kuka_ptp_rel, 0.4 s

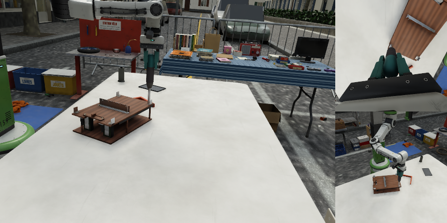R joints 60 72 -83 78 -111 93 91, 850 -179 1016, 1 -4 -100, -97 -25 0, 32. Torso joints 546. Base. Camera 1051 -1332 1266, -9 93 -36, 99 13 7

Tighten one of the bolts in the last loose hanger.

PTP_REL {A1 -0.22, A2 0.53, A3 0.40, A4 0.07, A5 0.52, A6 0.74, A7 0.78}
GRIP(0.0)
